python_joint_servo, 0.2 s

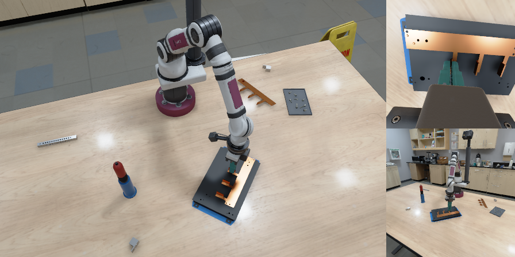R joints -16 42 103 -13 40 -39, 400 105 42, 3 -2 -100, 72 -70 3, 2. Camera 839 -153 972, -57 15 -81, 29 96 -2
arm.servo_j([-0.271, 0.725, 1.796, -0.222, 0.700, -0.673])
arm.gripper.move(0.002)

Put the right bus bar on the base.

arm.servo_j([-0.271, 0.725, 1.794, -0.230, 0.699, -0.667])
arm.gripper.move(0.000)
